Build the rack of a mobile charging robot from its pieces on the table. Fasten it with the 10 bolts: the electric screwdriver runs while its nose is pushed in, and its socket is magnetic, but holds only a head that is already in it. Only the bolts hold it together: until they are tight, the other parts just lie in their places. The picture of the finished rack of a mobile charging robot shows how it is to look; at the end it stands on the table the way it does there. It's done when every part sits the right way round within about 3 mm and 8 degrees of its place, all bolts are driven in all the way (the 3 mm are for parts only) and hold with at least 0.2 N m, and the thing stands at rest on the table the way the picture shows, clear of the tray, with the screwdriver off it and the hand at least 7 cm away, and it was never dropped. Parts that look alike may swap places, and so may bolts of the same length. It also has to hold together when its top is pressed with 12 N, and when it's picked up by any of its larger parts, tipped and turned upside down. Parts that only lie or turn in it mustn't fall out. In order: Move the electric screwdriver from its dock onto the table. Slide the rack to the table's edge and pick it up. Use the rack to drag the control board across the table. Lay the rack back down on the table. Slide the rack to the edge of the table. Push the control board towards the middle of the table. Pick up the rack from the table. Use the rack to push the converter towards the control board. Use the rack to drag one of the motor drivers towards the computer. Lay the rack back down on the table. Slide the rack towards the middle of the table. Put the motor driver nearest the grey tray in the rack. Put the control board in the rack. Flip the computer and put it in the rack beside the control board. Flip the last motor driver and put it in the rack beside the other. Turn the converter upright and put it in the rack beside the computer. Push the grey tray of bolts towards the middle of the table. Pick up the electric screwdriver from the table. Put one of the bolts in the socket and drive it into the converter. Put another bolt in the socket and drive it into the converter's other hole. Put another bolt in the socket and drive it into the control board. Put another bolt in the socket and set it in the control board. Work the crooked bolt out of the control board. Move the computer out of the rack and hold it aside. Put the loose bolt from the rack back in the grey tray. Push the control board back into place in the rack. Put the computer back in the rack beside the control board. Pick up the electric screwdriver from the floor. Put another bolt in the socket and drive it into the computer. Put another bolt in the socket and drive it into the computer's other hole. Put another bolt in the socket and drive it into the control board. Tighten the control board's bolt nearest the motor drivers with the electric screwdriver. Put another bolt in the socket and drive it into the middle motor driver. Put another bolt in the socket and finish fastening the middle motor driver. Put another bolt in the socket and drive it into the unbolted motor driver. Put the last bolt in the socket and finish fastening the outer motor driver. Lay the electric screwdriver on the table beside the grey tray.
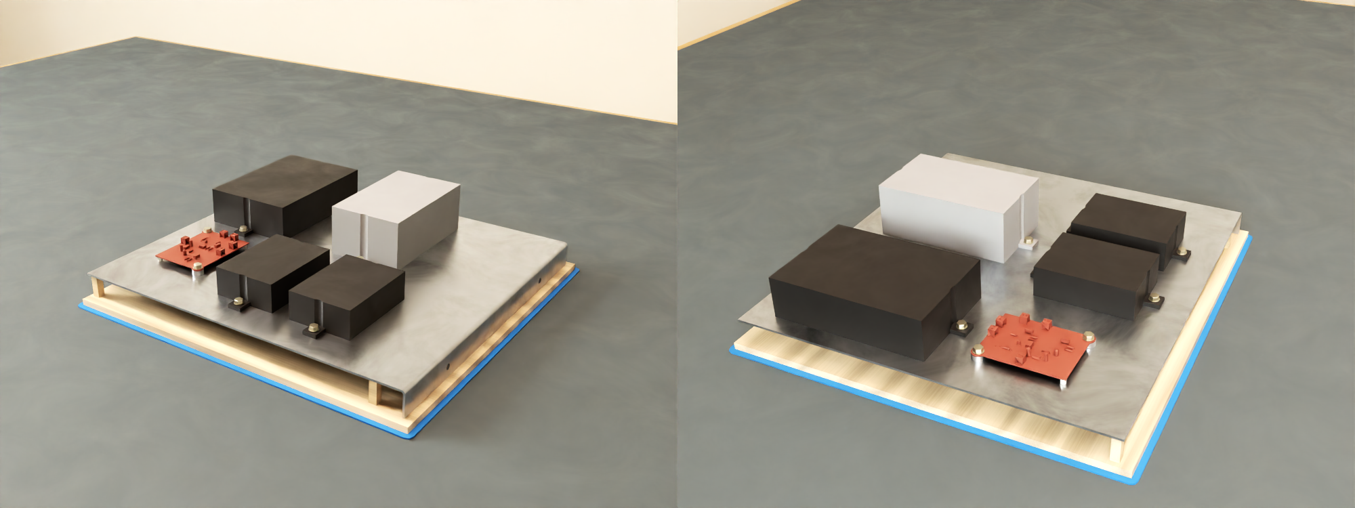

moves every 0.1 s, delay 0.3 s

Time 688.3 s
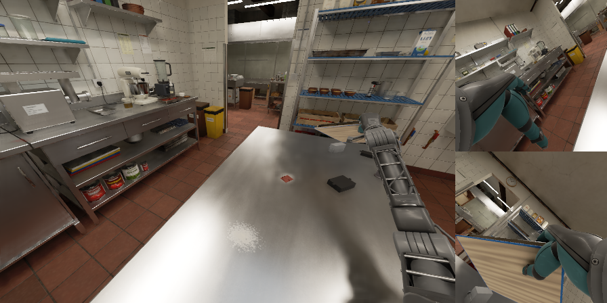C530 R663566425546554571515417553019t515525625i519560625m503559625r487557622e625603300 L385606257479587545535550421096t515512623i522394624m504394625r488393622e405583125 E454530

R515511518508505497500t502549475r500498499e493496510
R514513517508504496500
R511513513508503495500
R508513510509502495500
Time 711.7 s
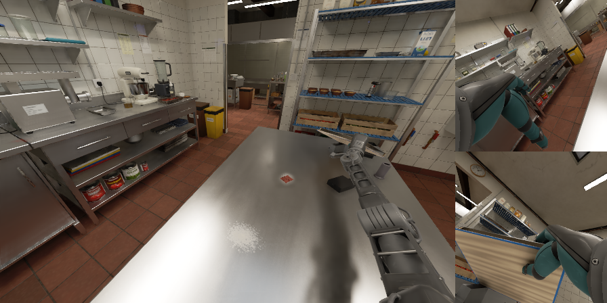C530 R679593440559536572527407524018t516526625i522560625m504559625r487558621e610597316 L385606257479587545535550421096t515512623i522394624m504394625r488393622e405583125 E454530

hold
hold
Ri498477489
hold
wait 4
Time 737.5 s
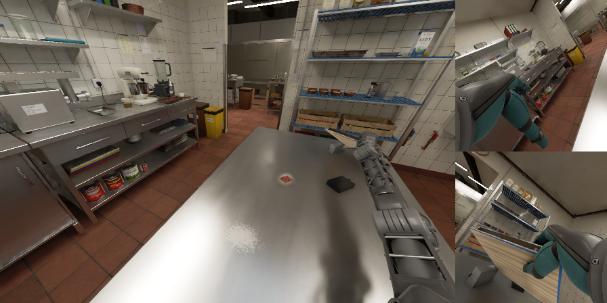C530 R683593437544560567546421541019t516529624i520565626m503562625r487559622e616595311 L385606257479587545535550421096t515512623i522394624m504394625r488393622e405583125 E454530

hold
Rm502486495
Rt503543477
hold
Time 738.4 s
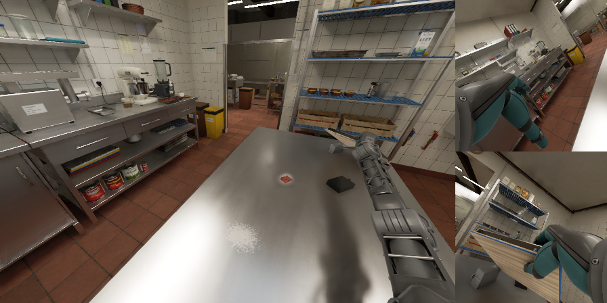C530 R682593437542561568550423539019t515530624i520566626m503564626r487561623e615596312 L385606257479587545535550421096t515512623i522394624m504394625r488393622e405583125 E454530

hold
hold
hold
Rr502492497
hold
Rr501493498
Rr501494498
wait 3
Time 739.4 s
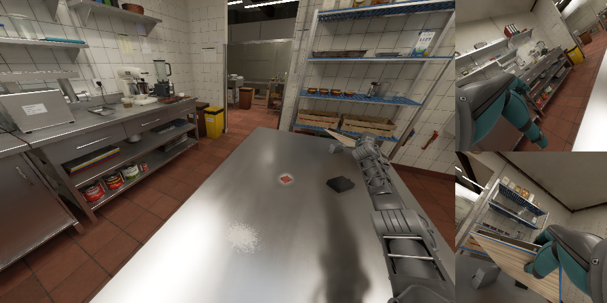C530 R682594437541561568551423539019t515531624i520566626m503564626r487561622e615596312 L385606257479587545535550421096t515512623i522394624m504394625r488393622e405583125 E454530

Ri499467485r501494498
hold
hold
Rr501495499
Rt504542478
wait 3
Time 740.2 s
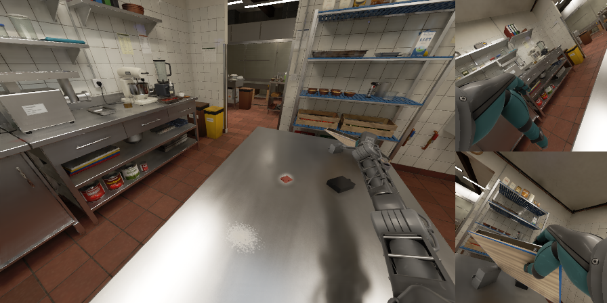C530 R682594437541561568550423539019t515531624i520566626m504564626r488562622e615596312 L385606257479587545535550421096t515512623i522394624m504394625r488393622e405583125 E454530

hold
hold
hold
Rr500494498
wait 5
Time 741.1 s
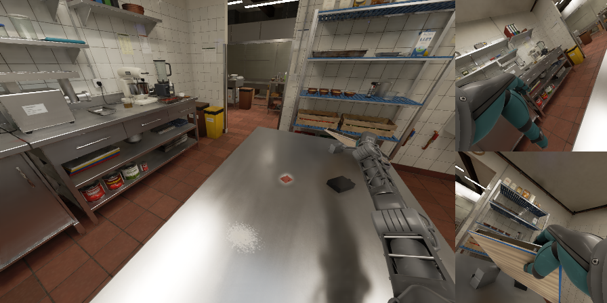C530 R683593437542561567549422540019t515531624i521566626m504564626r487562622e616596312 L385606257479587545535550421096t515512623i522394624m504394625r488393622e405583125 E454530

hold
Ri499467484
hold
hold
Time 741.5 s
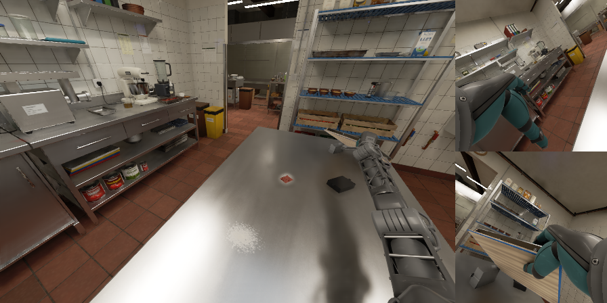C530 R683593437543561567547422541019t516530624i521566626m504564626r487561622e616595312 L385606257479587545535550421096t515512623i522394624m504394625r488393622e405583125 E454530

Rr501496499
hold
hold
hold
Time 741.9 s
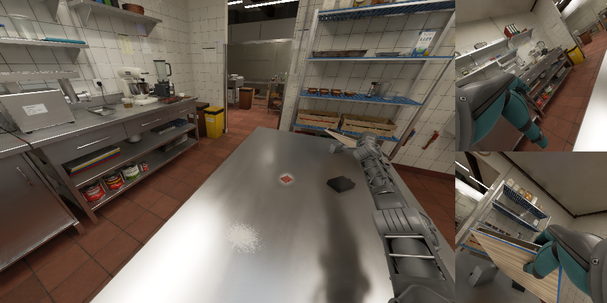C530 R683593437545561566545421542019t516530624i520565626m504563626r487560622e616595312 L385606257479587545535550421096t515512623i522394624m504394625r488393622e405583125 E454530

Rt501543478r500496499
hold
hold
hold
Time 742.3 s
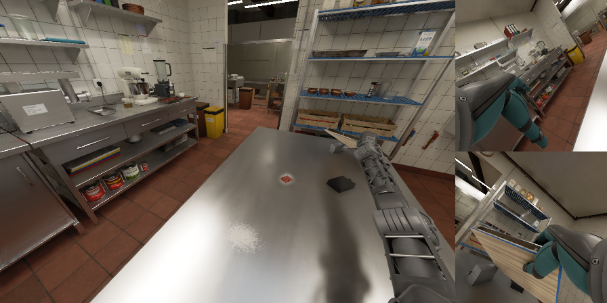C530 R684593437546561565543421544019t517530624i520565626m504563626r488560622e616595312 L385606257479587545535550421096t515512623i522394624m504394625r488393622e405583125 E454530

Rr501496499
hold
hold
Rt500543478
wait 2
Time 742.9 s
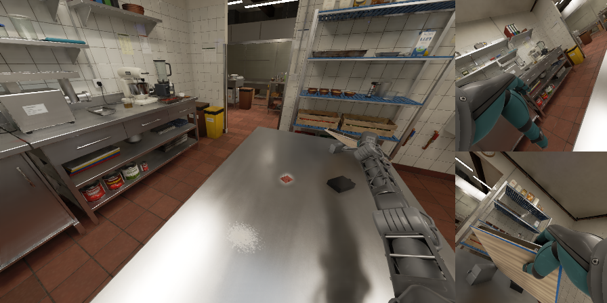C530 R684594436546560565542421544019t517530624i520565626m504562626r488559622e616595311 L385606257479587545535550421096t515512623i522394624m504394625r488393622e405583125 E454530

hold
hold
hold
hold
hold
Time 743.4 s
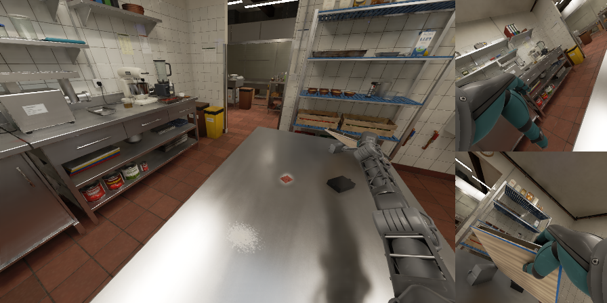C530 R684594436546560565543421543019t517530624i520565626m504563626r488559622e616595311 L385606257479587545535550421096t515512623i522394624m504394625r488393622e405583125 E454530

Rt499542478i500467484
hold
hold
hold
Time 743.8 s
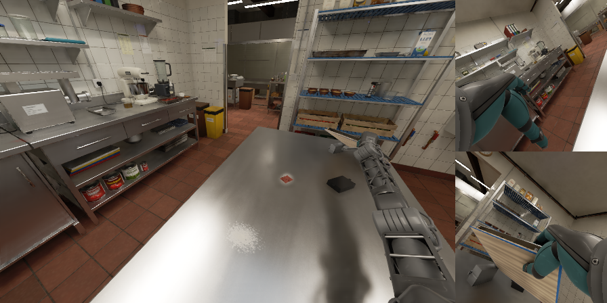C530 R684594437545561566544421543019t517530624i520565626m504563626r488559622e616595311 L385606257479587545535550421096t515512623i522394624m504394625r488393622e405583125 E454530

hold
hold
Rr500496499
hold
hold
Rt499542478r500495498
Rm501486494
hold
hold
hold
Rt498542478
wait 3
Ri501466484
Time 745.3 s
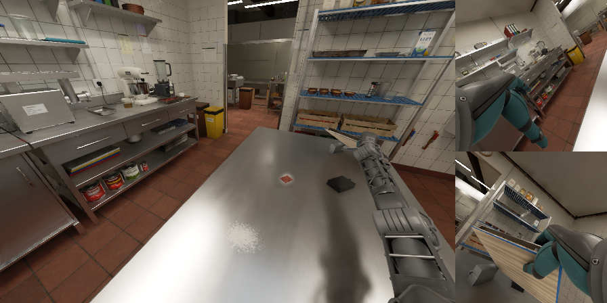C530 R684594437545561566544421543019t516530624i519565625m504563625r487559622e616595311 L385606257479587545535550421096t515512623i522394624m504394625r488393622e405583125 E454530

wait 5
Rt497542478
hold
hold
Rt498542479
hold
hold
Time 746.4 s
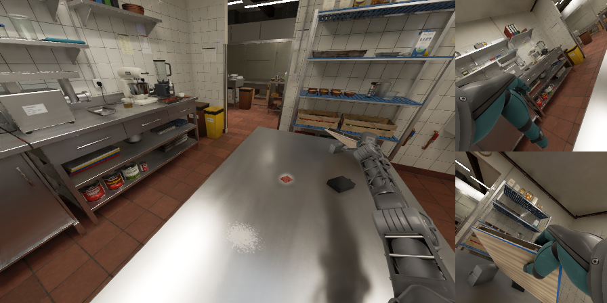C530 R684594437545561566544421543019t515530624i519565625m503563626r487559622e616595311 L385606257479587545535550421096t515512623i522394624m504394625r488393622e405583125 E454530

Rt497542479
hold
hold
hold
hold
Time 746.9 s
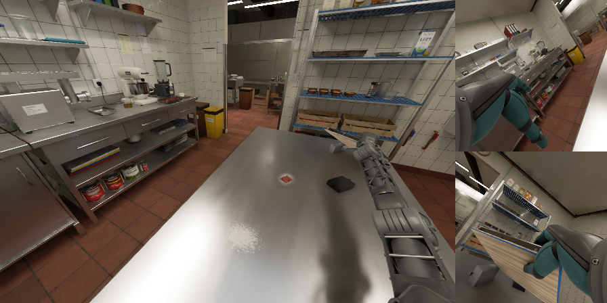C530 R683594437544561566545421542019t515530624i519565625m503563626r487559622e616595311 L385606257479587545535550421096t515512623i522394624m504394625r488393622e405583125 E454530

Rm501485494
hold
hold
hold
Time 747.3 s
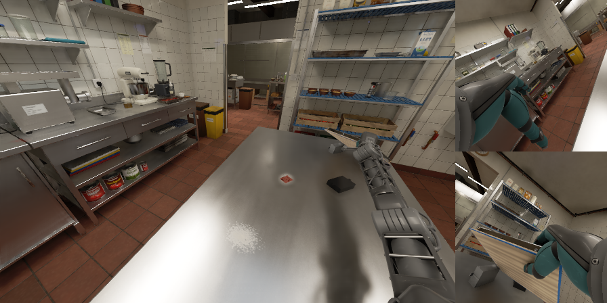C530 R683594437543561567546422541019t514530624i519565626m503563626r487560622e616595312 L385606257479587545535550421096t515512623i522394624m504394625r488393622e405583125 E454530

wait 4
R496499501491498496500
R491496503489498496500
R487494504488497496500t499541479
R487493504r501494498
R487494503489497497500
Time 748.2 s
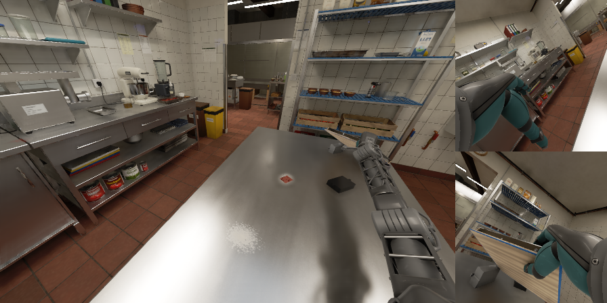C530 R682594437543561567547422541019t514530624i519566626m503563626r487560622e616595311 L385606257479587545535550421096t515512623i522394624m504394625r488393622e405583125 E454530

R487494503489497498500
R487492504490496499500t499540480
R486493503491496501500r501494498
R486493503491496501500
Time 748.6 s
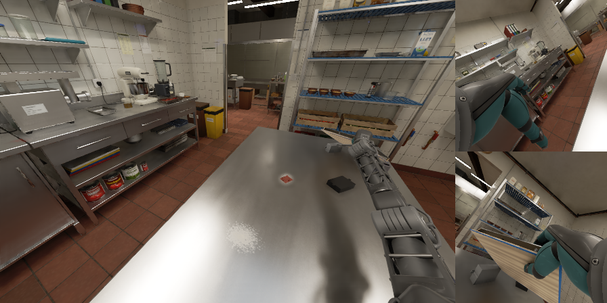C530 R677592439544564563546423545019t514531624i519566626m502564626r487561622e616594312 L385606257479587545535550421096t515512623i522394624m504394625r488393622e405583125 E454530

R485492504491496502500
R485492505491496503500e498475506
R486493505492496504500e498474505 Le500501500
R489497502e499480504
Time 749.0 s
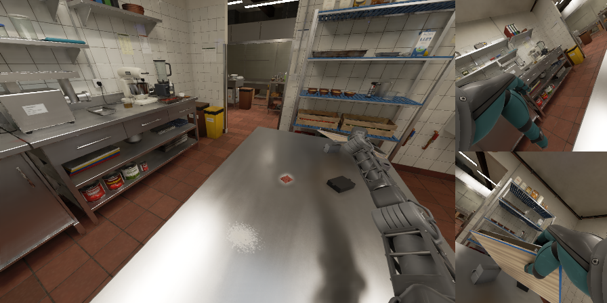C530 R672589440545566560544425549019t513531624i519566626m502564626r487561622e616591312 L385606257479587545535550421096t515512623i522394624m504394625r488393622e405583125 E454530

R494501500495496505500t501541480e500490503 Le499505500
Re501493503
Re501495503 Le498506500
R496501500t502540480e501493502
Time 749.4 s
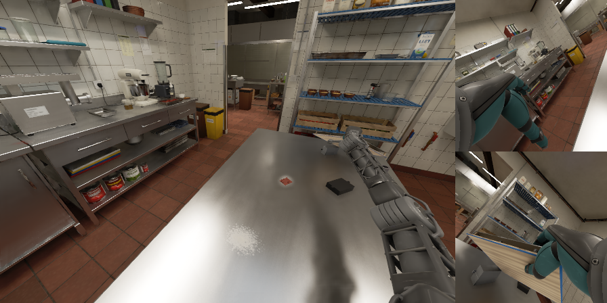C531 R666591441546568557543427553019t512530624i519565626m502564626r487562622e613589312 L382611257479587545534550420096t515512623i522394624m504394625r488393622e402587125 E454530

Re502494503
Re502494503
Re502494503
Re502494503
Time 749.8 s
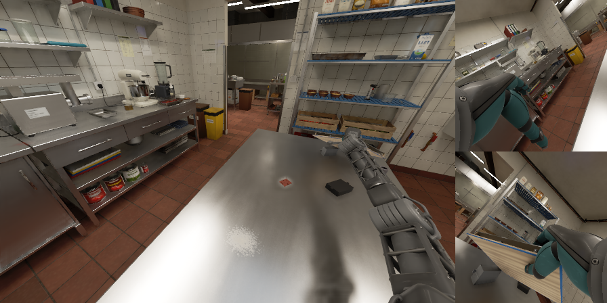C531 R669599444546568557542427554019t512530624i519565626m502564626r487562622e617598315 L386619259479587545535550421096t515512623i522394624m504394625r488393622e407596127 E454530

Rt503541480
Rr501494498
hold
hold
hold
hold
hold
Rt504540481
hold
hold
Rt504540480
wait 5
Rt505540481
hold
Rr501495499
Rt505540480
hold
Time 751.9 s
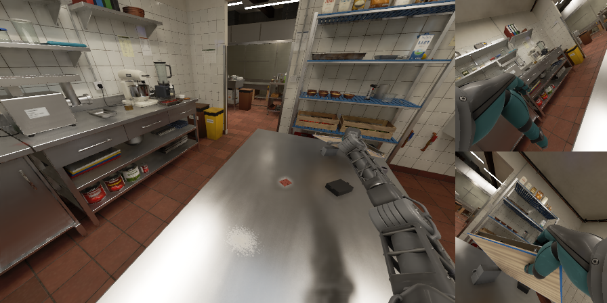C531 R669599444546568557542427554019t513530624i519565626m503564626r487562622e617598315 L386619259479587545535550421096t515512623i522394624m504394625r488393622e407596127 E454530

Rm502483493r501494498
hold
hold
Rr500495499
hold
hold
hold
Rr501494498
hold
Rt506540481
Rr501495499
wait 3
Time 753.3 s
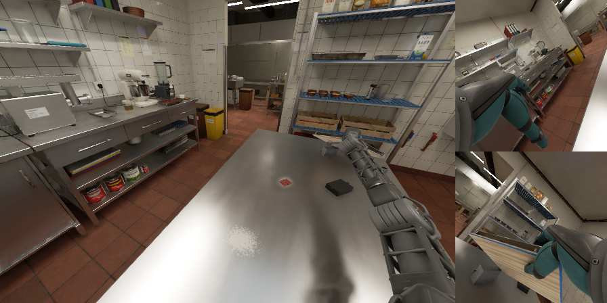C531 R669599444546568557542427554019t513530624i519565626m503564626r486562622e617598315 L386619259479587545535550421096t515512623i522394624m504394625r488393622e407596127 E454530

Rr501494498
hold
hold
hold
Rr501495499
hold
hold
hold
Rr500494498
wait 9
Rt506540481
hold
hold
hold
hold
hold
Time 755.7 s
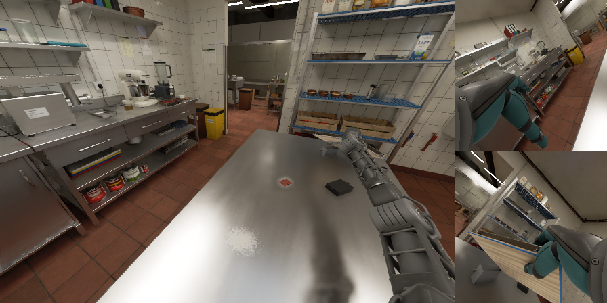C531 R669599444546568556542427554019t514530624i519566626m503564626r486562622e616598315 L386619259479587545535550421096t515512623i522394624m504394625r488393622e407596127 E454530

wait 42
Ri500466484
hold
hold
Ri499467484
Rt506540481r501494498
hold
hold
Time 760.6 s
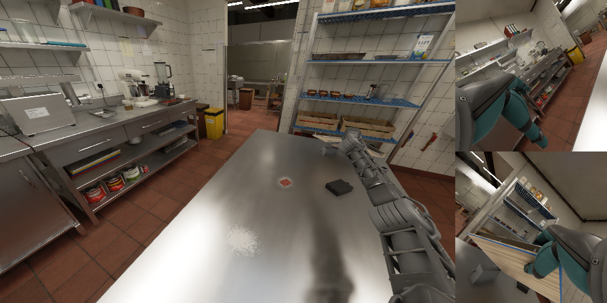C531 R669599444547568556542427554019t514530624i521565626m503564626r486562622e616598315 L386619259479587545535550421096t515512623i522394624m504394625r488393622e407596127 E454530

Ri500466484
hold
hold
hold
hold
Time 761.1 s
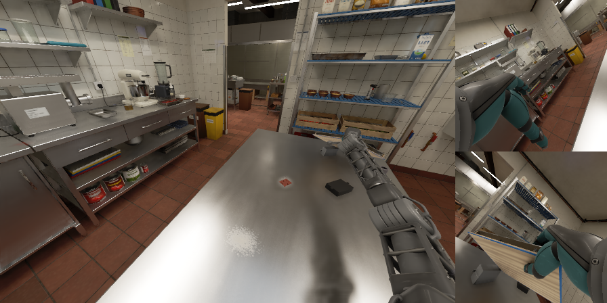C531 R669599444546568556542427554019t514530624i520566626m503564626r486562622e616598315 L386619259479587545535550421096t515512623i522394624m504394625r488393622e407596127 E454530

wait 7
Rt507539481
R496502500497496505500
R496502500499496504500
R496502499501496502500
R497502499502496501500t506540481
R498501499502496500500
R498499500503496500500
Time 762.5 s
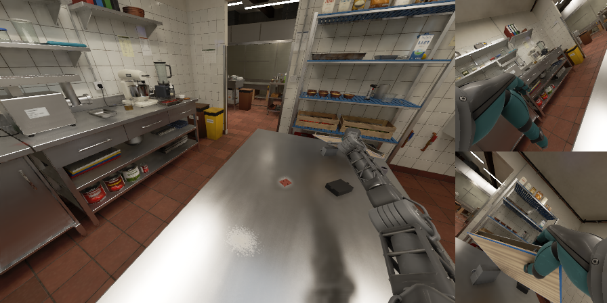C531 R669600443547567557541426553019t514530624i520565626m503564626r486562622e617599315 L386619259479587545535550421096t515512623i522394624m504394625r488393622e407596127 E454530

R498497501504496499500
R498497501504496498500t507542480
R498496501505497498500
R499495501505497497500t508543479i499470485
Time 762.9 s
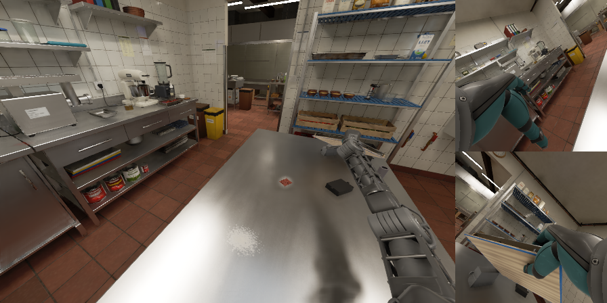C531 R669601442549563561538422550019t514529624i521563625m503562625r486561622e617604313 L386619259479587545535550421096t515512623i522394624m504394625r488393622e407596127 E454530

R499494501506497497500r501495499
R499494501506498496500
R499494500506499496500t506543479
R500495499506499496500t503543479i499469484
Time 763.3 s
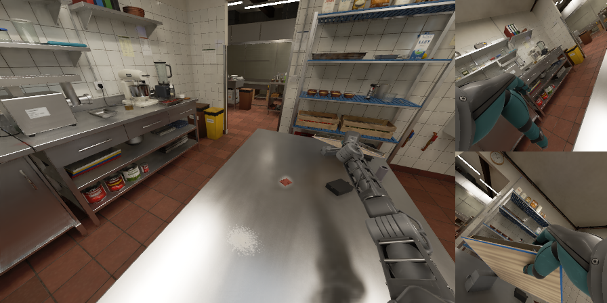C531 R669601442551557564534418546019t515528625i521562625m503561625r486560622e616609313 L386619259479587545535550421096t515512623i522394624m504394625r488393622e407596127 E454530

R499494500507499495500t500543479m501489494r501494498
R499495500507499495500t499542480
R498495502506499495500t498543479i498469484
R499495504505498496500r501495498
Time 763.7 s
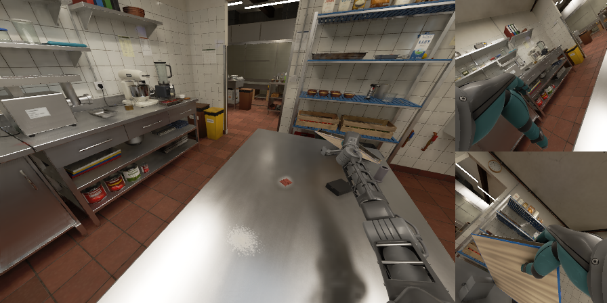C531 R669601442552550569530413540018t520528625i520563626m504559625r487556621e615612312 L386619259479587545535550421096t515512623i522394624m504394625r488393622e407596127 E454530

R498495507504497497500
R499496508502497499500e501490503
R499497507500498500500
R500498505498499502500t498543479
